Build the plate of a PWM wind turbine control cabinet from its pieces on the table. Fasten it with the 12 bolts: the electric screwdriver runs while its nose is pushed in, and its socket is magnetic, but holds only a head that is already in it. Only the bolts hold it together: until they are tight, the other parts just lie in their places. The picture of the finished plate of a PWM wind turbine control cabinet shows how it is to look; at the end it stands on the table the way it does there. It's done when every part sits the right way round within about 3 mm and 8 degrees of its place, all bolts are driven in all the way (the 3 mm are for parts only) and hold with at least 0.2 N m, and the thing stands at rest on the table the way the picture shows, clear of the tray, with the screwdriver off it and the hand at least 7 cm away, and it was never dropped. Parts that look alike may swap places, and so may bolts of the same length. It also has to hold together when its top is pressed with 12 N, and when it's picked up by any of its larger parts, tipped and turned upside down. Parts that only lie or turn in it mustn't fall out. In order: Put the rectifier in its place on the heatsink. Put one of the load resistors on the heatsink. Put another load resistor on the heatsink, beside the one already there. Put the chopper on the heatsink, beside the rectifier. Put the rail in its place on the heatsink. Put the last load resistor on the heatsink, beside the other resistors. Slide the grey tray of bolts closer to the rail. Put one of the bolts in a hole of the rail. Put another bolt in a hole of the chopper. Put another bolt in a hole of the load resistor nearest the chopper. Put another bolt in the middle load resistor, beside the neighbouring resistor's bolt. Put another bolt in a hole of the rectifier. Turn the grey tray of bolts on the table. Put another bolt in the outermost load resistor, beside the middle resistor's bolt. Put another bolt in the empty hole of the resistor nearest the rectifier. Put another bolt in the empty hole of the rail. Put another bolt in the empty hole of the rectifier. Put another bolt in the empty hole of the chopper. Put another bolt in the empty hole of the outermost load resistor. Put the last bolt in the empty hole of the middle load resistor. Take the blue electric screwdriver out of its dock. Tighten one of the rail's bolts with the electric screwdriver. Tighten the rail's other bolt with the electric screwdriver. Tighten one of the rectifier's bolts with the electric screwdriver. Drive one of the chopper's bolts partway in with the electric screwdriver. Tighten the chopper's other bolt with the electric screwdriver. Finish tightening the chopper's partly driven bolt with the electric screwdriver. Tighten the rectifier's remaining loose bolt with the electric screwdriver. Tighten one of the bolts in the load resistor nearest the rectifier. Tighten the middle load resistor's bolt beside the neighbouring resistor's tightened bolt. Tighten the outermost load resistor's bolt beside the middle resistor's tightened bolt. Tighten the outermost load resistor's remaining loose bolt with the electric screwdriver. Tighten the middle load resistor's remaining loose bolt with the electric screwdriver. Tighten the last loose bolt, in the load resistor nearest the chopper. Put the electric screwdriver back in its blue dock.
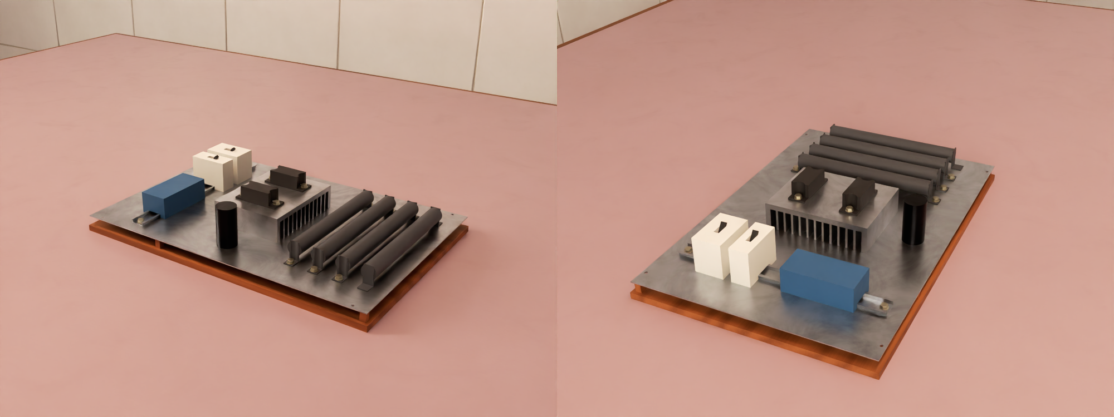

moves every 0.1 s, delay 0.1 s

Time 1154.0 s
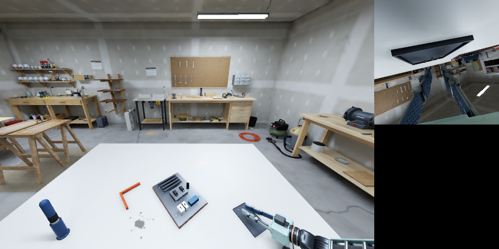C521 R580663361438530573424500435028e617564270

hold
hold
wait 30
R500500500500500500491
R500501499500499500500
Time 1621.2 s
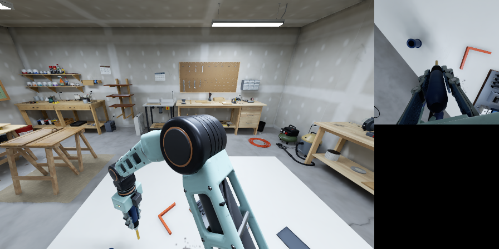C521 R439642336499600499530501596029e502522298

R461496480501484501500
R467495483501485501500
R473495486500488501500
R480496490500492501500
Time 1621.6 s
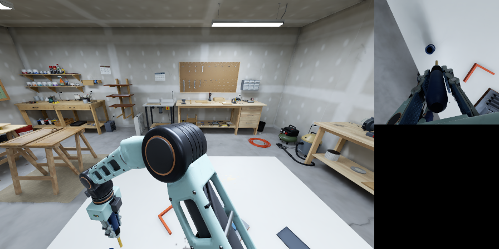C521 R423640328498600499506501600029e494526298

R488496494500495500500
R494497496
hold
hold
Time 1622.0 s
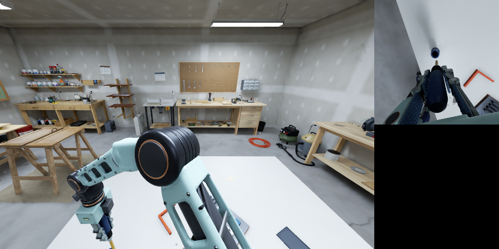C521 R418639325499600499499501600029e491528298

hold
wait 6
R499499500
R496500500500499500500
R492502500
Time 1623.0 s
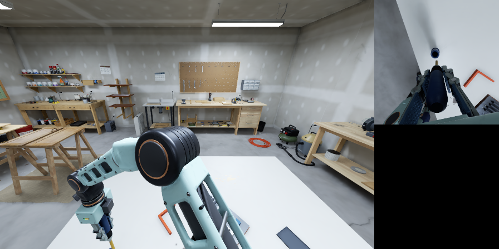C521 R418639325498600499499501600029e491528298

R487504499
R485507499
R488511500
R493514501
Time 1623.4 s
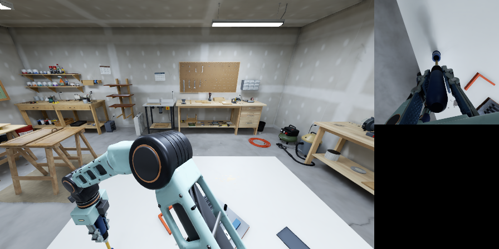C521 R413641325499600499499501600029e487531299

R498516500
R500516499
R500516499
R500516500
